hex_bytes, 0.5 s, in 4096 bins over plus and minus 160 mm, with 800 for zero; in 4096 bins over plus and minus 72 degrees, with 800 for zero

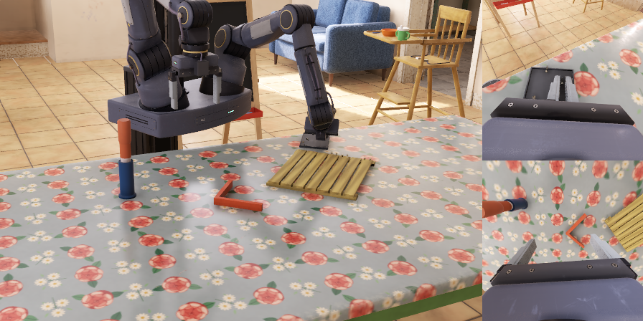R -109 423 1537, 0 100 0, 87 0 49, 110. L 300 668 2023, 17 57 80, 98 1 -21, 10. Base. Camera 1446, 1 36 93, 100 -2 0

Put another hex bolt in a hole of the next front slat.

8008008008008008000008557FB7BE800800800FF9800800800
